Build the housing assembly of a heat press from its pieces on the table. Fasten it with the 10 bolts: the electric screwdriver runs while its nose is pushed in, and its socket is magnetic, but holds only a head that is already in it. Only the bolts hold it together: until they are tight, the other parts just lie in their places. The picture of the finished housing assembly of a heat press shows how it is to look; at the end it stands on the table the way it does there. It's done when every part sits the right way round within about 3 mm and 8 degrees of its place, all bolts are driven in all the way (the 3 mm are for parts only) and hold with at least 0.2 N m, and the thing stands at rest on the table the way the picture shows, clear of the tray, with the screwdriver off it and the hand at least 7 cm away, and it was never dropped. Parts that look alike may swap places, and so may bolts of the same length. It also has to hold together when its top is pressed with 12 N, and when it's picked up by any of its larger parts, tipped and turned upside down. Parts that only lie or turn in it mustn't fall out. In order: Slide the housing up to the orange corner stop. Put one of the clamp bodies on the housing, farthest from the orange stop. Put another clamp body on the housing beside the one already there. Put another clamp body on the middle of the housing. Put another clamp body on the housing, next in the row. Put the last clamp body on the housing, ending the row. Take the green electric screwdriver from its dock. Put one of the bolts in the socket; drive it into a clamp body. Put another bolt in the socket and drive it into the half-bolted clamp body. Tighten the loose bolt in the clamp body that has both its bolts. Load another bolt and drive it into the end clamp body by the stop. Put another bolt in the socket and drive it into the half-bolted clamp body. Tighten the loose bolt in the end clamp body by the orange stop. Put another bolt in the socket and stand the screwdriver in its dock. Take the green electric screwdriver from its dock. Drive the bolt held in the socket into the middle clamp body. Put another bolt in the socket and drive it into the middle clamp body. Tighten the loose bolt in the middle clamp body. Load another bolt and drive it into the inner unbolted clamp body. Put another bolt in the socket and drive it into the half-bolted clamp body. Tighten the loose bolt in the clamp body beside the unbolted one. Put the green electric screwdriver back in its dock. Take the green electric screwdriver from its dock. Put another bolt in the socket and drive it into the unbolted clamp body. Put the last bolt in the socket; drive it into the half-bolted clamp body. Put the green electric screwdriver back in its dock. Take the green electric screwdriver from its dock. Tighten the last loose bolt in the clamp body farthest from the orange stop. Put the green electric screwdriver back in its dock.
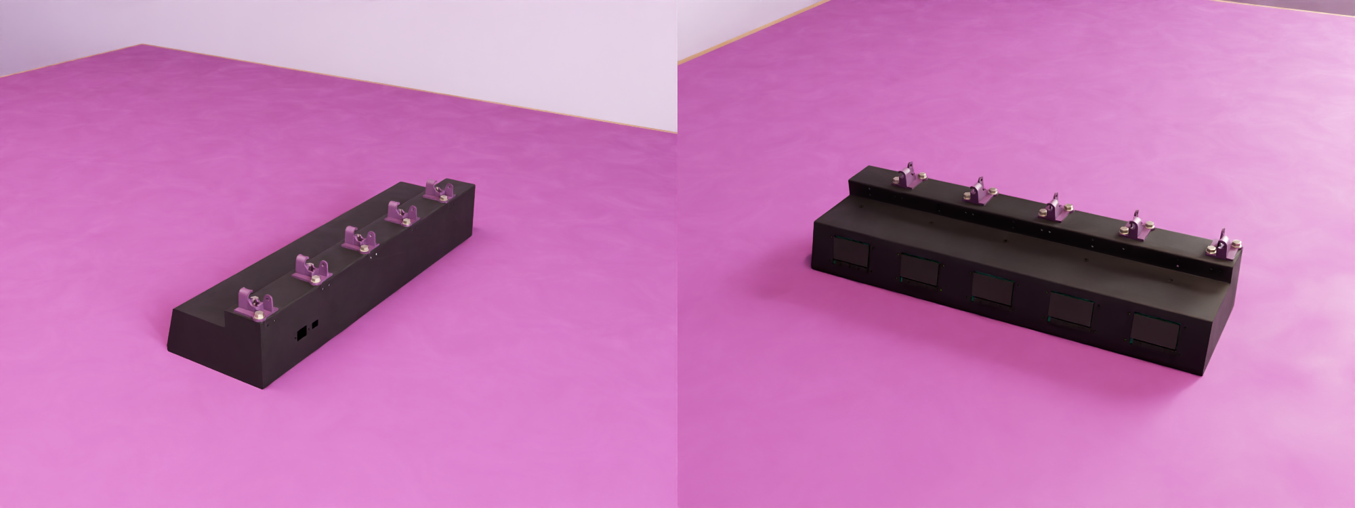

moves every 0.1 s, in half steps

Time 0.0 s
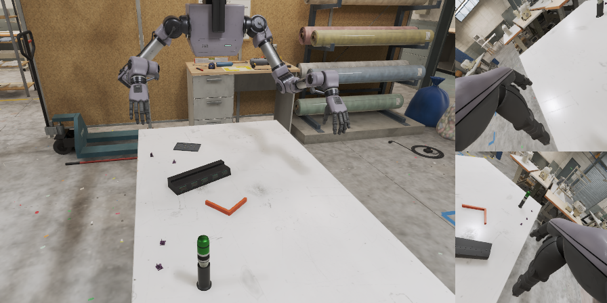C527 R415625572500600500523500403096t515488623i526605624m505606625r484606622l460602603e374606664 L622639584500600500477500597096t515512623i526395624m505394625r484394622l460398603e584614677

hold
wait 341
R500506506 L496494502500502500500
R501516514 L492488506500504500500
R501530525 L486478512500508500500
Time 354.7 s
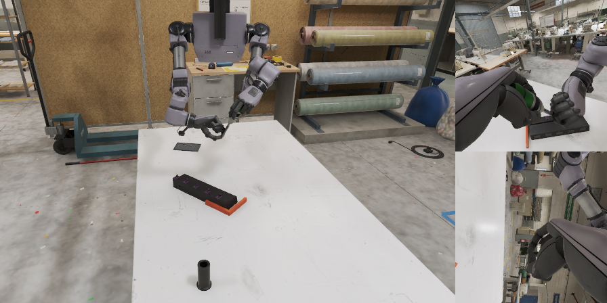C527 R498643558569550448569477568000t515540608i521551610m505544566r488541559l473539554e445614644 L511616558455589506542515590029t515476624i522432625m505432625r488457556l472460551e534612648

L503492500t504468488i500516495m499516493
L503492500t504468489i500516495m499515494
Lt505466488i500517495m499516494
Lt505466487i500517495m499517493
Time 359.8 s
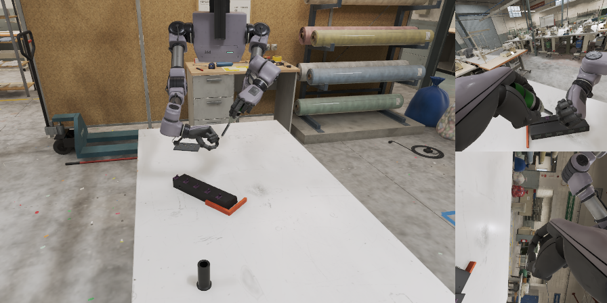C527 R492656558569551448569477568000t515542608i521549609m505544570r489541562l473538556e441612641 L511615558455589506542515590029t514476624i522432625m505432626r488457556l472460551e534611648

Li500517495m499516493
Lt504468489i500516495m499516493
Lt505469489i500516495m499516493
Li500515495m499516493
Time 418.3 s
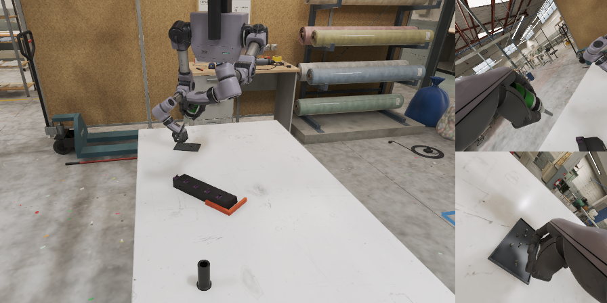C527 R437704669503599490599496490000t515540608i521551610m505544566r488542559l472539553e439637745 L465616554460590517585544471029t515476624i522432625m505433626r488457556l472460551e521585614

Li500514496m499514494
Li500514496m499514495
Lt504467488i500516495m499515494
Li500516495
Li500516495m499515493
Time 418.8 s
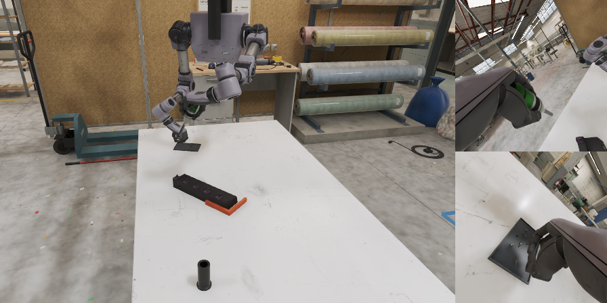C527 R437704669503599490599496490000t515540608i521551610m505544566r488542559l472539553e439637745 L465616554460590517585544471029t515476624i522432625m505433625r488457556l472460551e521585614

Lt503468488i500516495
Lt503469489i500515496m499515494
Lt503467488i500516495m499515494
Lt504466487i500516495m499515494
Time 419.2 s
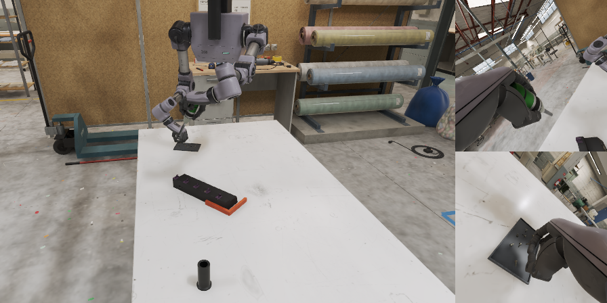C527 R437704669503599490599496490000t515540608i521551610m505544566r488542559l472539553e439637745 L465616554460590517585544471029t515476624i522432625m505433625r488457556l472460551e521585614

Lt504467488i500516495m499515494
Lt504468488i500516495m499515494
R500492497 Lt503468489i500515496m499515494
R501482496 Lt503469489i500515496m499514494
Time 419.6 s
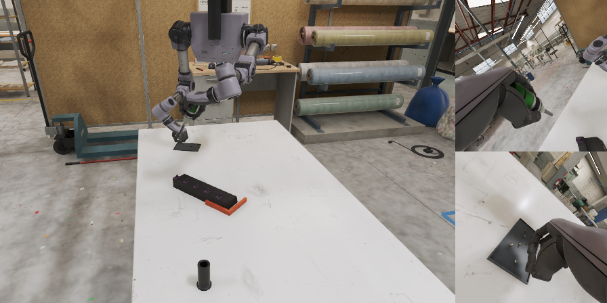C527 R437702669503599490599496490000t515540608i521551610m505544566r488542559l472539553e439637745 L465616554460590517585544471029t514476624i522432625m505433625r488457556l472460551e521585614

R502470483496498499500 Lt504468488i500515495m499515494
R504460466491496498500 Lt504469489i500515495m499514494
R504456447488494495500 Lt504470490i500515496m499514495
R505458432483492492500 Li500514496m499514495
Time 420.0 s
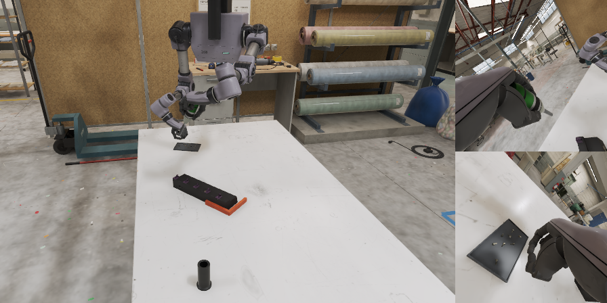C527 R438694661506598483600493494000t515540608i521551610m505544566r488542559l472539553e439638742 L465616554460590517585544471029t515476624i522432625m505433625r488457556l472460551e521585614

R507460420481492491500 Lt504469489i500515496m499514494
R508462416481490491500 Li500515496m499514494
R507464415478490491500 Lt503470490i500514496m499514494
R504466415478490491500t502504498 Li500514496m499514495
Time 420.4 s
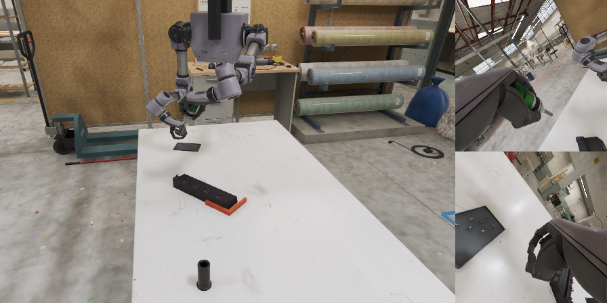C527 R440686642514594469599487503000t515540608i521551610m505544566r488542559l472539553e437641729 L465616554460590517585544471029t515476624i522432625m505433625r488457556l472460551e521585614

R504468415478490491500 Li500514496m499514495
R506468416478490491500 Li500514496m499514495
R507468415478492491500 Lt503471490i500514496m499514494
R505468411480492490500 Li500514496m499514494
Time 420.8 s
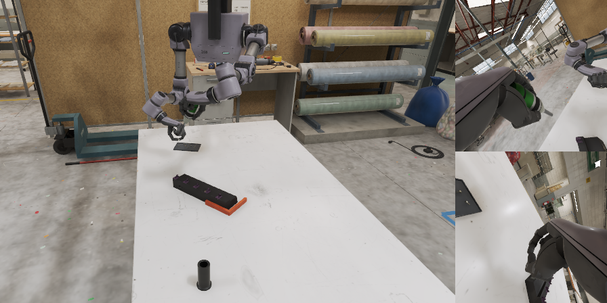C527 R441679623522587456597481512000t515540608i521551610m505544566r488542559l472539553e434641715 L465616554460590517585544471029t514476624i522432625m505432626r488457556l472460551e521585614

R505468411480490490500 Li500514496m499514494
R505468411478490491500 Lt504469489i500515496m499515494
R505468411478490491500 Lt504467488i500516495m499516493
R505464408478490491500i500496497 Li500516495m499516493
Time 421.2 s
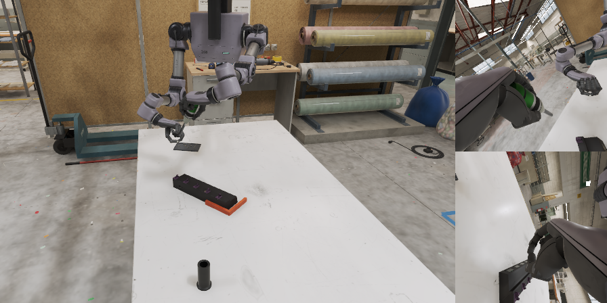C527 R443671603532577446594477523000t515540608i521551610m505544566r488542559l472539553e430639698 L465616554460590517585544471029t514476624i522432625m505433625r488457556l472460551e521585614

R505462408478490491500 Li500516495m499516493
R505464413478492491500 Li500516495m499516494
R507468415478492491500 Li500516495m499516493
R508470413480490493500 Li500516495m499516493
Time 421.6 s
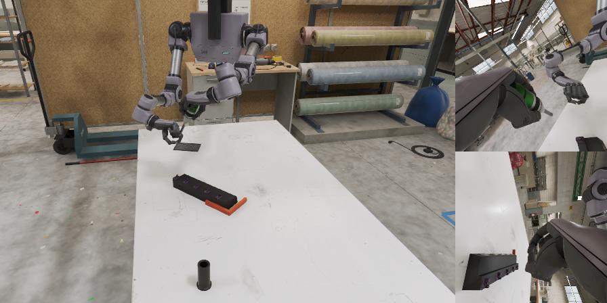C527 R445664583541566437591475534000t515540608i521551609m505544566r488542559l472539553e427632681 L465616554460590517585544471029t514476624i522432625m505433625r488457556l472460551e521585614

R509468409480490493500 Li500516495m499516493
R509466409478492491500 Li500516495m499516493
R510466420481492494500 Li500516495m499516493
R512466433486494495500 Lt504466487i500516495m499516493
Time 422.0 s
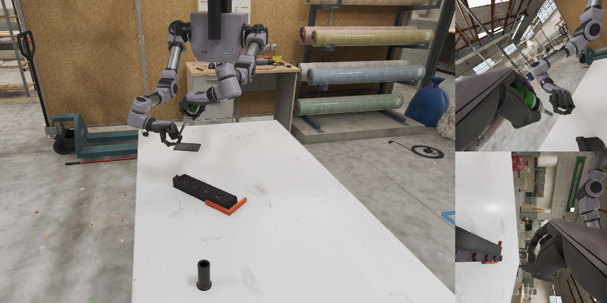C527 R448656565549554432587476544000t515540608i521551609m505544566r488542559l472539553e424620662 L465616554460590517585544471029t514476624i522432625m505433625r488457556l472460551e521585614

R513466453490496496500 Li500516495m499516493
R514468475 Li500516495m499516493
R514474491 Li500516495m499516493
R511480497 Li500516495m499516493
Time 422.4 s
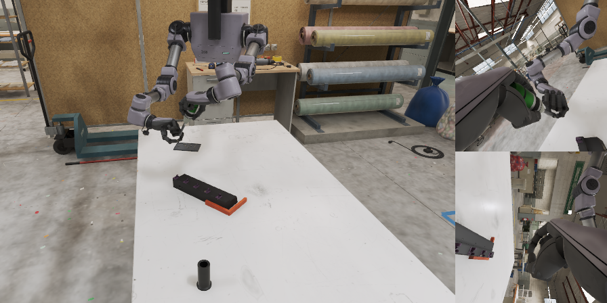C527 R451649560551551431586476545000t515540608i521551609m505544566r488542559l472539553e424613656 L465616554460590517585544471029t514476624i522432625m505433625r488457556l472460551e521585614

R504488498 Lt504467488i500516495m499516494
Li500516496m499515494
Lt504468489i500515496m499515494
R500500500 Lt504469489i500515496m499515494
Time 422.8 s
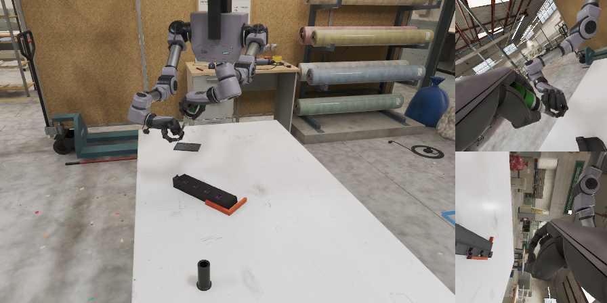C527 R451648559551551431586476545000t515540608i521551609m505544566r488542559l472539553e425614656 L465616554460590517585544471029t515476624i522432626m505432625r488457556l472460551e521585614

Lt504471490i500514496m499514494
Lt504472491i500514496m499513495
Lt503473491i500513496m499513495
Li500513496m499513495
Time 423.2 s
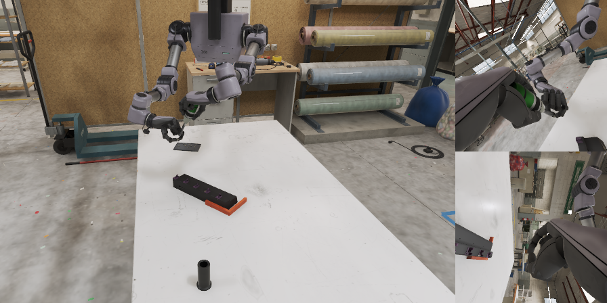C527 R451648559551551431586476545000t515540608i521551609m505544566r488542559l472539553e425614656 L465616554460590517585544471029t515476624i522432625m505433625r488457556l472460551e521585614

Li500513496m499513495
Lt503469489i500515496m499514494
Lt504466487i500517495m499516493
Li500517495m499516493
Li500517495m499516493
Li500517495m499516493
Li500517495m499516493
Li500517495m499516493
Li500517495
Li500517495
Lt503467488i500517495
Li500516495m499516494
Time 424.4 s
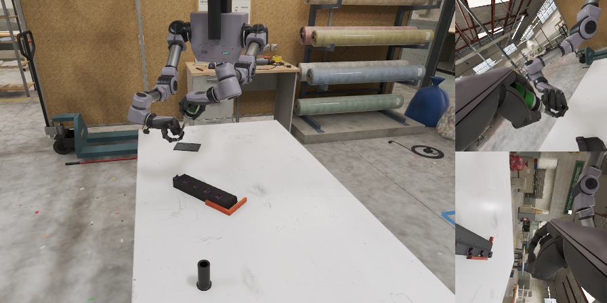C527 R451648559551551431586476545000t515540608i521551609m505544566r488542559l472539553e425614656 L465616554460590517585544471029t515476624i522432625m505433625r488457556l472460551e521585614

Lt503468489i500516496m499515494
Lt504470489i500515495m499515494
Rt502503499 Lt504471490i500515496m499514494
Lt503472491i500514496m499514495
